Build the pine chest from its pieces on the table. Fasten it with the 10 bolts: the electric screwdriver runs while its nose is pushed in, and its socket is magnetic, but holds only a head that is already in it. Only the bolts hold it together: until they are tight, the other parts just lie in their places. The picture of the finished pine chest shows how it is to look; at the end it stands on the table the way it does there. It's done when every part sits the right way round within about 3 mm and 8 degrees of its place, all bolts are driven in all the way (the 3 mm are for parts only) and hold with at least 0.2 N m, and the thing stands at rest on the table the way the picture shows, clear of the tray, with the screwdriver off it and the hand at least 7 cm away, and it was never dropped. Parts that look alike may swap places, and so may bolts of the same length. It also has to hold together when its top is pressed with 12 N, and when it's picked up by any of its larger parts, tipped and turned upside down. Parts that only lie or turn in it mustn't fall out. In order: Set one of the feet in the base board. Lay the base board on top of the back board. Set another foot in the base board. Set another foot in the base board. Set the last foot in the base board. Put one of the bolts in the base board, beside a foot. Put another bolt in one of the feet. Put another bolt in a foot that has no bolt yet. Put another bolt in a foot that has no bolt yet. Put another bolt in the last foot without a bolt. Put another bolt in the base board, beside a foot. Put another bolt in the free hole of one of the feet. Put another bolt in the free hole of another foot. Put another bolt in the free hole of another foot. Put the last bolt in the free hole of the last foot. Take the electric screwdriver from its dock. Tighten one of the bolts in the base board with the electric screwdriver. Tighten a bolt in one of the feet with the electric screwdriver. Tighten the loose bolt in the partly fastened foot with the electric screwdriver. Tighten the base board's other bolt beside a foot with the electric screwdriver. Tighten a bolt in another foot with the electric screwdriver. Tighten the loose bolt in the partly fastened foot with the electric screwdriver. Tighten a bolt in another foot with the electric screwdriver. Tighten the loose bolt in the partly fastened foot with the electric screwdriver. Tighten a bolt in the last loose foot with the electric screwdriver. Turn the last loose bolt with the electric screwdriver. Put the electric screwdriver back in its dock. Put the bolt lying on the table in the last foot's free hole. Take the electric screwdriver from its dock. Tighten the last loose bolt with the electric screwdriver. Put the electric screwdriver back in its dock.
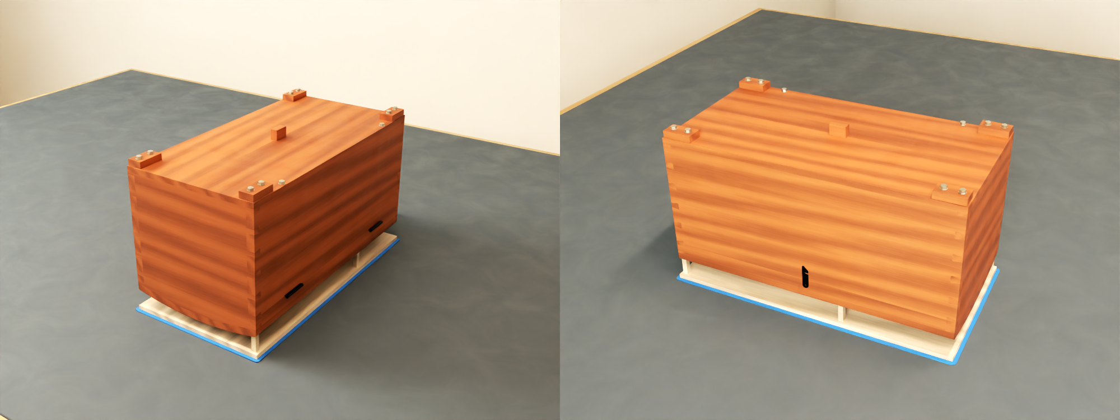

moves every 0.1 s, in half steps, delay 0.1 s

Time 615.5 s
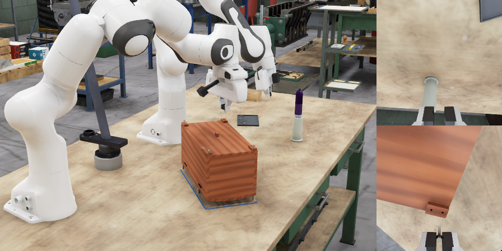C519 R531638700500600501439500580006e456551613 L581653791516599495524501597011e491526775

R496514501500478500500 L466552592502422514500
R497512500500488500500 L465552587499420514500
R500508500 L463556581497418511500
R500506500500498500500 L463558576497416508500
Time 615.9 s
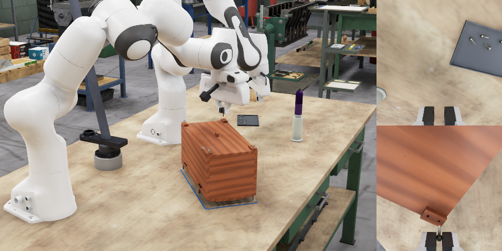C519 R530641700500600500428500569006e458552612 L574663810506600502466501594011e502528782

L462562566495418507500
L464560556497424505500
L471554542498438504500
L476546530499450501500
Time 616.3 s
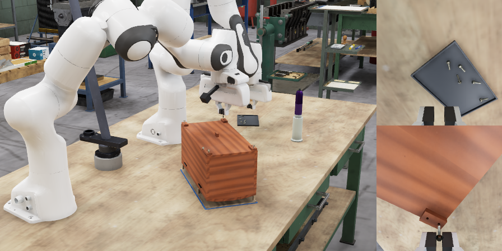C519 R530642700500600500427500569006e458552612 L566676824500600500420500560011e513533792

L482536519500462500500
L486526515500474500500
L494516508500488500500
L497510503500496500500
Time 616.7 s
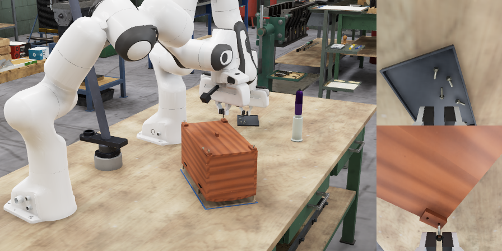C519 R530642700500600500427500569006e458552612 L563683828500600499407500538011e518536796

L500504500
hold
hold
hold
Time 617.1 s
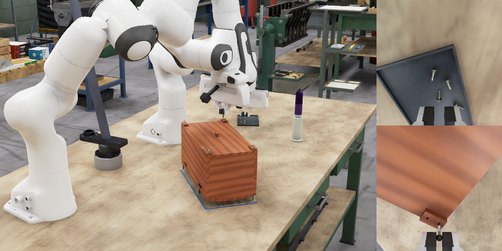C519 R530642700500600500428500569006e458552612 L563684828500600499407500537011e518537796

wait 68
R500500500500492500500 L500502500
R500500500500480500500 L501506501
R500502500500462500500 L501512504
R501504501500444500500 L501518507
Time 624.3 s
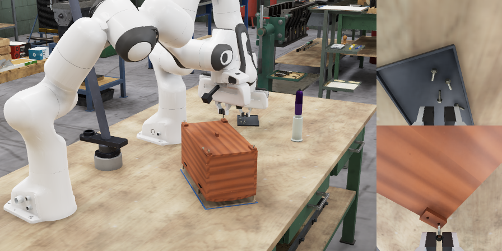C519 R530642700500600500418500557006e458553611 L563685828500600499407500537011e519537797

R501504501500438500500 L502520506
R503504500499442501500 L501518504
R501506499499458501500 L501514501
R500508500501476501500 L500510500
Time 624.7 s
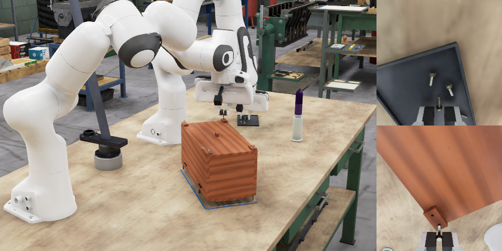C519 R531643700499600500402499519006e461556609 L563689829500600499407500537011e523540800

R500506500 L500506500
R500506500500498500500
hold
L500500500500502500496
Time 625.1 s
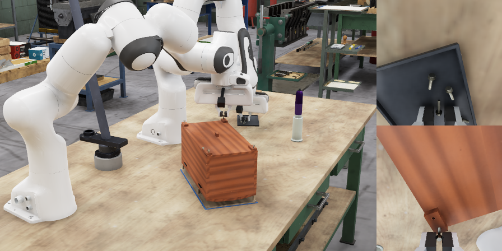C519 R531644700499600500401499515006e461557609 L563690829500600499407500537011e523541800

hold
hold
hold
hold
L500500500500498500497
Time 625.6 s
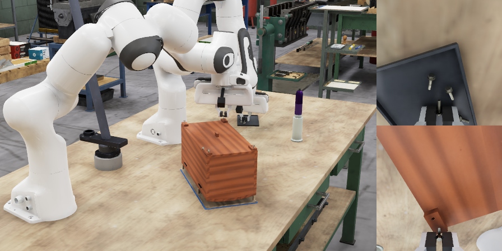C519 R531644700499600500401499515006e461557609 L563690829500600499408500538007e523541800

hold
L501500499
L503498500
L506498498
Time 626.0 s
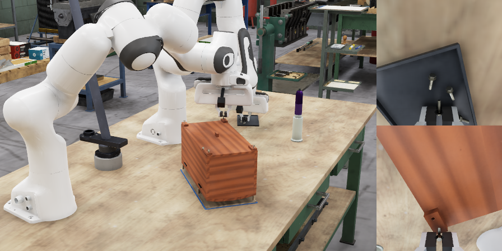C519 R531644700499600500401499515006e461557609 L563690829500600499407500537006e523541800

L509498495
L509500495
L509500498
L506502498
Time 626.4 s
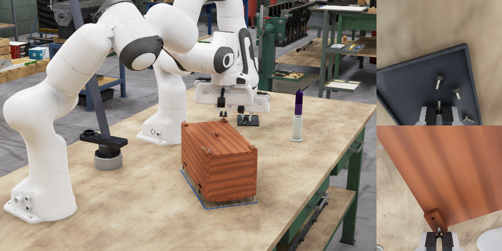C519 R531644700499600500401499515006e461557609 L565689828500600499407500537006e524541799

hold
hold
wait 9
L500500500500500500504
hold
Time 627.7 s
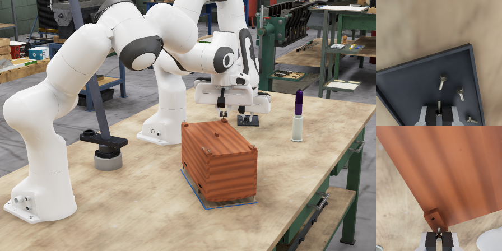C519 R531644700499600500401499515006e461557609 L565690828500600499407500537006e524541799

hold
hold
R500502500
hold
R500504500
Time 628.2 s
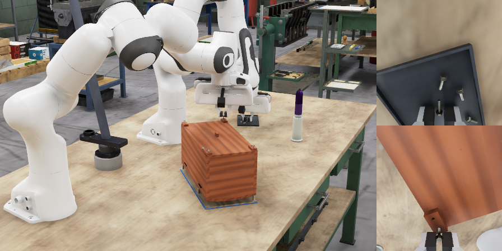C519 R531644700499600500401499515006e461557609 L565690828500600499407500537010e524541799

R500504500
R500506500
R500504500 L500498500
L500496500
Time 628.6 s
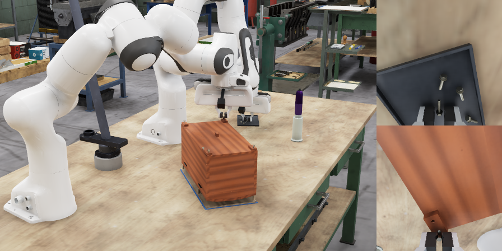C519 R531645700499600500401499515006e462557609 L565690828500600499407500537010e524541799

R499502501 L500490500
L500486500500500500503
R499502501 L499482499
R497502500500498500500 L499482499
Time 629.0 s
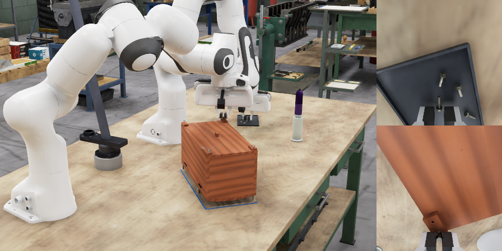C519 R531645700499600500401499515006e462557609 L565687828500600499407500537010e522539798

R499502499 L499482499500500500497
R500502497 L500484497
R501502499 L499488496
R503502500
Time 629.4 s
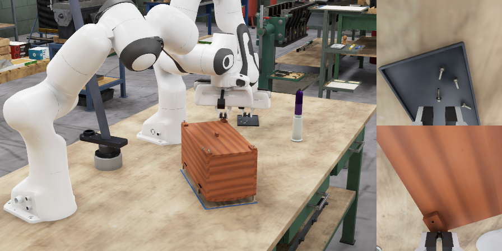C519 R530645700499600500401499514006e462557609 L565684828500600499407500537006e519537796

hold
R500502503 L500502500
R499502501
R500502500
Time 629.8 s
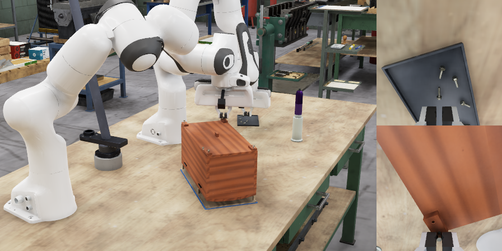C519 R531645700499600500401499514006e462557609 L565684827500600499407500537006e519537796

hold
hold
hold
hold
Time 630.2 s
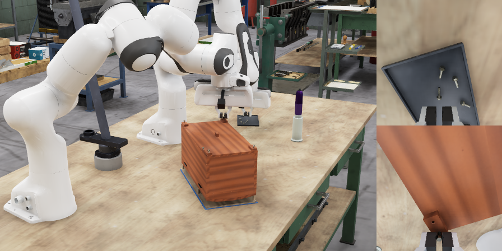C519 R531645700499600500401499514006e462557609 L565684827500600499407500537006e519537796

hold
hold
hold
hold
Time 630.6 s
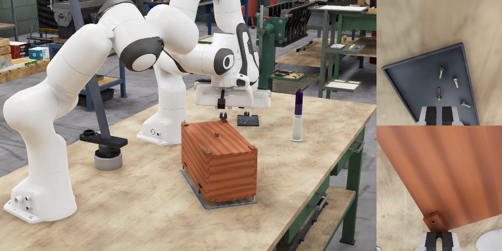C519 R531645700499600500401499514006e462557609 L565684827500600499407500537006e519537796

hold
hold
hold
hold
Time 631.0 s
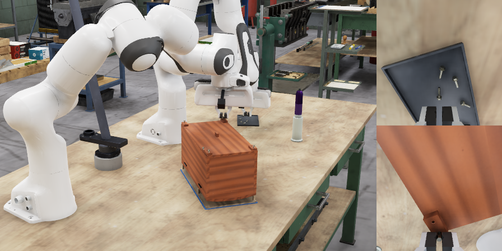C519 R531645700499600500401499514006e462557609 L565684827500600499407500537006e519537796

hold
hold
hold
hold
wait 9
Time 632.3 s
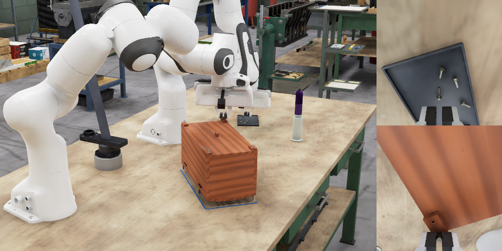C519 R531645700499600500401499514006e462557609 L565684827500600499407500537006e519537796

hold
hold
hold
hold
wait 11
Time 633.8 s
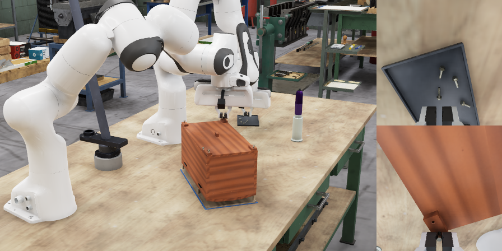C519 R531645700499600500401499514006e462557609 L565684827500600499407500537006e519537796

hold
hold
hold
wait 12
R500502500500502500500
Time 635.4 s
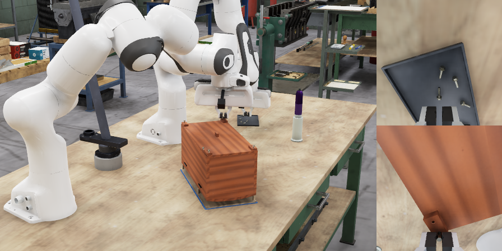C519 R531645700499600500401499514006e462557609 L565684827500600499407500537006e519537796

R500502500500516500500 L499504499
R500502500500536500500 L498508494
R500502500500564500500 L496514490500498500500
R500502500500588500500 L496518490
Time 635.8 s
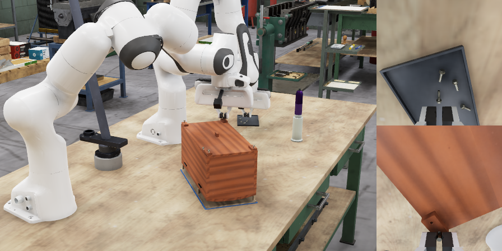C519 R531645700499600500408499540006e461556611 L565685826500600499407500537006e520538796

R500502500500600500500 L496522490500498500500
R500502500499604499500 L496520493
R500502500499606499500 L499514496
R500502500500606500500 L501508499
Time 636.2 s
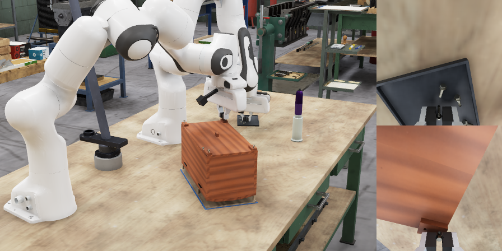C519 R531645700500600500463500593006e457551616 L564689825500600499407500536006e523540798

R500502500500604500500 L501506499
R500502500500604500500
R500502500499606499500
R499502499500606500500
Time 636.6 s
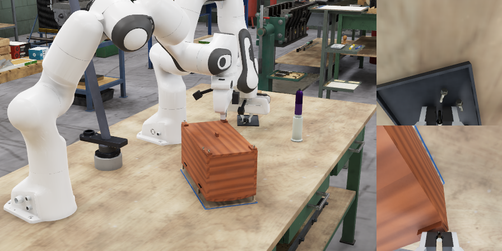C519 R531645700500600500540500592006e454548621 L564690825500600499407500536006e524540798

R499500499500606500500
R499500499500606500500
R499500501499604499500
R500500500499604499500
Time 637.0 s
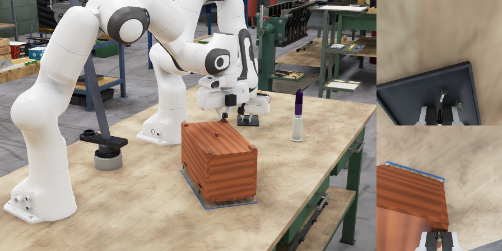C519 R531645700500600500593500536006e451546625 L564690825500600499407500536006e524540798

R500500500499604499500
R500500500500606500500
R499500501500604500500
R499500501500604500500
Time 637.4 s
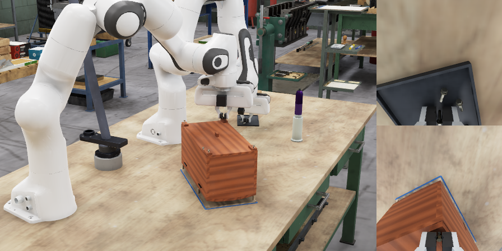C519 R530645700500600500591500459006e448544629 L564690825500600499407500536006e524540798

R500500500499604499500
R500500500500604500500
R500500500500604500500
R500500500500604500500
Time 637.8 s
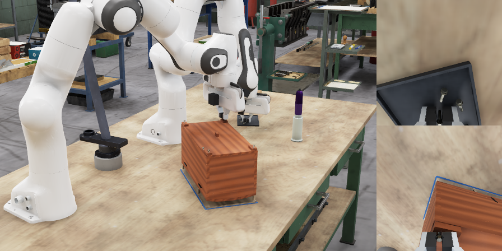C519 R530645700500600500535500406006e446543633 L564690825500600499407500536006e524540798

R500500503500606500500
R499500501500606500500
R500500500500604500500
R500500500500604500500
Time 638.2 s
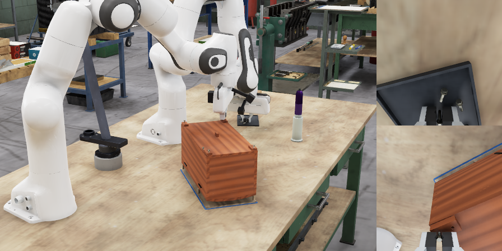C519 R530645700500600500458500409006e444543636 L564690825500600499407500536006e524540798

R500500500500604500500
R501500501500600500500
R501500501500578500500
R500500500500552500500
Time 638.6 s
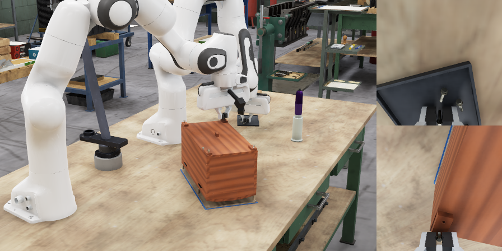C519 R530645700499600500409499459006e442543638 L564690825500600499407500536006e524540798

R500498500500528500500
R500498500500514500514
R500498500500504500505
hold
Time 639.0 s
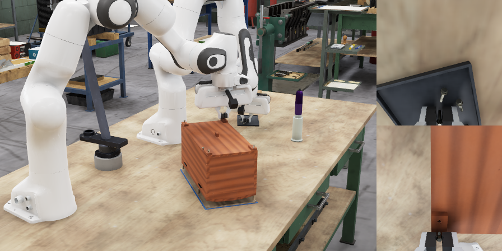C519 R530645700499600500404500472019e442543639 L564690825500600499407500536006e524540798

hold
hold
hold
hold
